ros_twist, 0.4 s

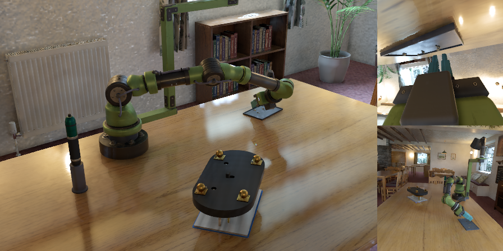R 43 585 36, -81 14 -57, -17 -98 0, 11. Camera 1268 -612 718, -74 52 -42, 58 81 -2

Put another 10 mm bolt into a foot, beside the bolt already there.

twist: {linear: {x: -0.003, y: 0.001, z: -0.029}, angular: {x: 0.00, y: 0.00, z: 0.08}}
gripper: {position: 0.011}
